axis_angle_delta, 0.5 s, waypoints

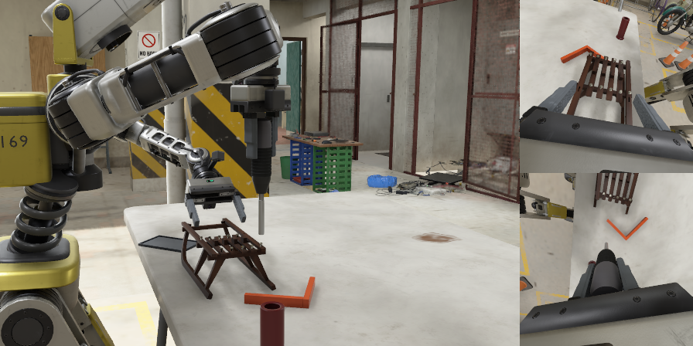R 356 -169 321, 0 0 -100, 90 43 0, 37. L 347 106 129, 3 -85 -53, -100 -3 0, 103. Base. Camera 22 -1134 447, 32 93 -16, 95 -32 0

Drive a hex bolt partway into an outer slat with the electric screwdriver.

right position: 2.8 11.2 0.0; rotation: 0.01 -0.01 1.00 32.7; gripper: 2.7
left position: 0.0 0.0 -0.7; rotation: -0.92 -0.25 -0.30 0.2
